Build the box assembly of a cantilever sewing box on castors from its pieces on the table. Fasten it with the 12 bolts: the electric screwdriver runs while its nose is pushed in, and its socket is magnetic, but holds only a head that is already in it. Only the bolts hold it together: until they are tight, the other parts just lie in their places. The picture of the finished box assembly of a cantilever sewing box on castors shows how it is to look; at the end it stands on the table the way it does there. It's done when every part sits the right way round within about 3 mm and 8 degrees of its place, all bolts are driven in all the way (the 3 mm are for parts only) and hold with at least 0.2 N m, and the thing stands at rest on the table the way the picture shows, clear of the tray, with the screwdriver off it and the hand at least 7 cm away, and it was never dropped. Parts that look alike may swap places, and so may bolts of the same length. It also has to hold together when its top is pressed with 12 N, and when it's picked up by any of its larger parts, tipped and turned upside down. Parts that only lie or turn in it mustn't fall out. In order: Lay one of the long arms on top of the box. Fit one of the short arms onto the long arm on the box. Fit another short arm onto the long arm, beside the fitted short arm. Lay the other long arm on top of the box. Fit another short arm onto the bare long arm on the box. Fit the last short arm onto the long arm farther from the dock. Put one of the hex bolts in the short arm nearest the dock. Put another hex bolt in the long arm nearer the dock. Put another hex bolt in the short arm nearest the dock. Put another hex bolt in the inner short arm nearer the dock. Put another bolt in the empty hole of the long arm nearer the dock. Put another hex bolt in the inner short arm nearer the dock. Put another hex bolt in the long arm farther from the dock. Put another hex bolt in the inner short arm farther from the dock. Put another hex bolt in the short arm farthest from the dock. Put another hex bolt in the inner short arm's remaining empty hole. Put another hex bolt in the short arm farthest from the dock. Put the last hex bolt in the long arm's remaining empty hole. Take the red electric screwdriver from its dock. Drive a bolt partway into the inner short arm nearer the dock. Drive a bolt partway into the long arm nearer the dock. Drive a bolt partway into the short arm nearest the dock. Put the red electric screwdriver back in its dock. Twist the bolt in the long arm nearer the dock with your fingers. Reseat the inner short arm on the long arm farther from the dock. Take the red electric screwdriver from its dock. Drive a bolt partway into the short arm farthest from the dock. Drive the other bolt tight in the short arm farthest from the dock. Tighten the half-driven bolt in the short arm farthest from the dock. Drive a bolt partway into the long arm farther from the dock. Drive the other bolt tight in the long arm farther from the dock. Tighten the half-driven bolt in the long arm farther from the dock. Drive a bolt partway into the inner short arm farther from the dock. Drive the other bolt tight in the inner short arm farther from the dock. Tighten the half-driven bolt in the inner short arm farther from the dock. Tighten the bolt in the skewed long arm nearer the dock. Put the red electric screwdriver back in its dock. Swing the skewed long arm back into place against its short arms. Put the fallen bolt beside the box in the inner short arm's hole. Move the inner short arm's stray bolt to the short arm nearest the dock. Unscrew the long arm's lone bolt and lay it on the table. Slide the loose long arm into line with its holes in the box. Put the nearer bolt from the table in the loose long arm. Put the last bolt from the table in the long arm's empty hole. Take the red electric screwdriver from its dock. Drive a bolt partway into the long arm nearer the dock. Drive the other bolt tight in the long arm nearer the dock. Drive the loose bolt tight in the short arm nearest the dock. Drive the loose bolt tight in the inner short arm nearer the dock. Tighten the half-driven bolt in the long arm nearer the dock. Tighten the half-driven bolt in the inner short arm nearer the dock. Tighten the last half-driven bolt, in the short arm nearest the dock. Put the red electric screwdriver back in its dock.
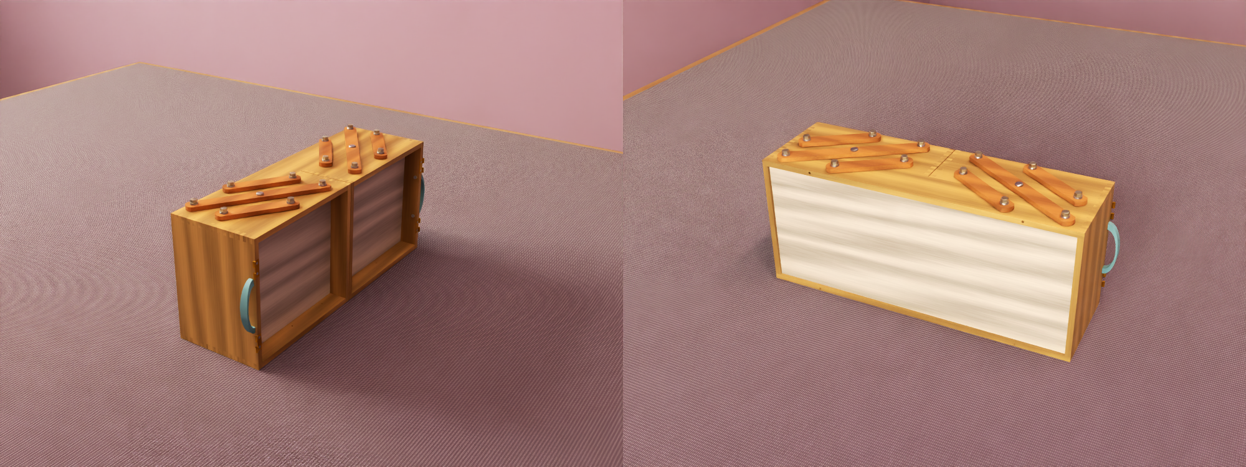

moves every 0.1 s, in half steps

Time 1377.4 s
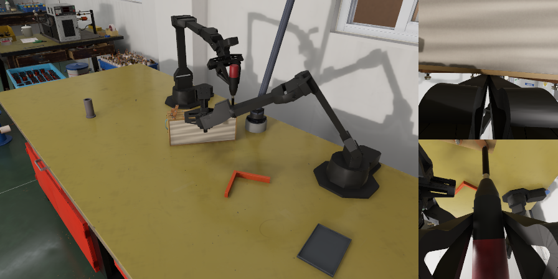C530 R526603527534569436586504551035 L498639531497540592400497498000

hold
hold
R497478492
R499482493
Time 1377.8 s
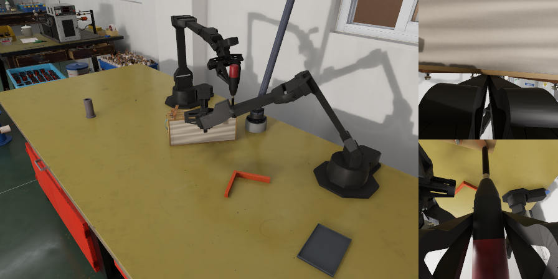C530 R526603527534569436586504551035 L498639531497540592400497498000

R497488492498502499500
R497496492500500500500
R498506495502500501500
R499512497504500502500
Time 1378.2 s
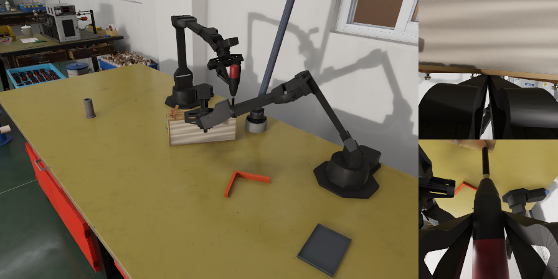C530 R526603527534569436586504550035 L498639531497540592400497498000

R499512497
R498512499503500503500
hold
R497512501
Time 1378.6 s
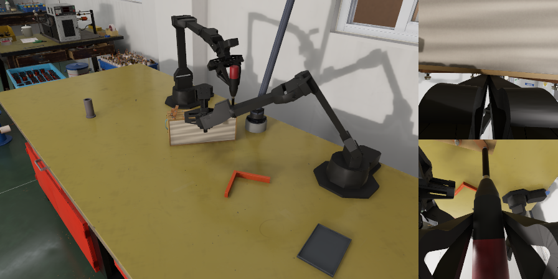C530 R526604527534569436586504550035 L498639531497540592400497498000

hold
R497514501
R497514501504500502500
hold
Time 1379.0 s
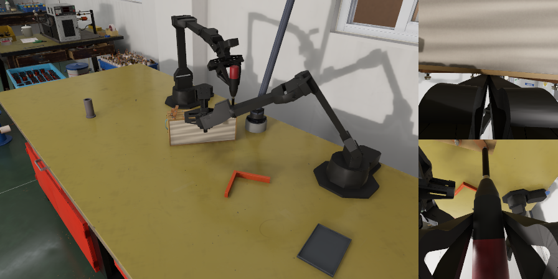C530 R526604527534569436586504551035 L498639531497540592400497498000

hold
hold
hold
hold
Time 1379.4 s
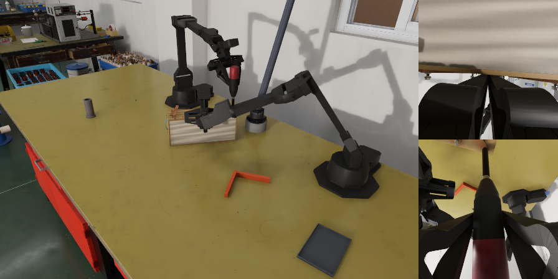C530 R526604527534569437586504551035 L498639531497540592400497498000

R497514501
hold
hold
hold
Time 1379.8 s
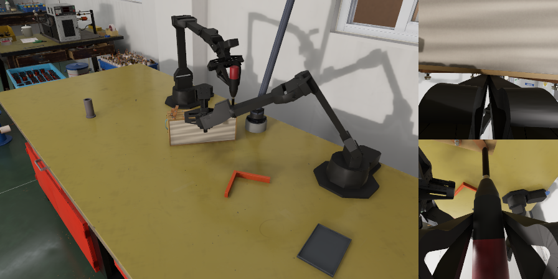C530 R526604527534569437586504551035 L498639531497540592400497498000

hold
R497514501
hold
hold
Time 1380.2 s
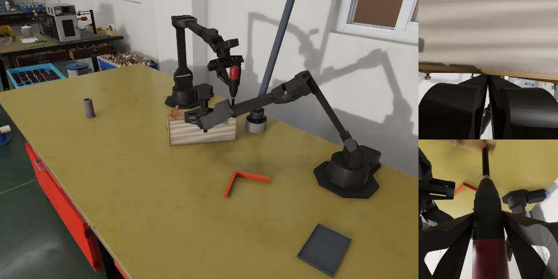C530 R526604527534569437586504551035 L498639531497540592400497498000

R498514499
R500514500
hold
R500512500504500502500
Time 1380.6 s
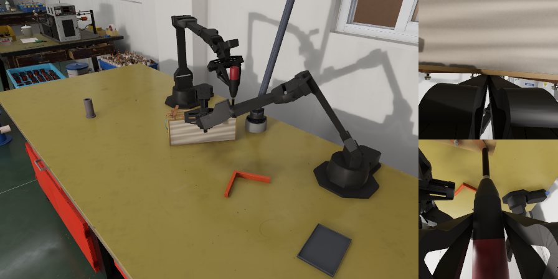C530 R526604527534570437586504551035 L498639531497540592400497498000

hold
hold
hold
hold
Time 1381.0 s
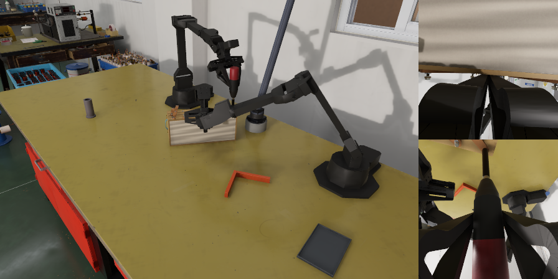C530 R526605527534570437586504551035 L498639531497540592400497498000

R499510502
hold
hold
hold
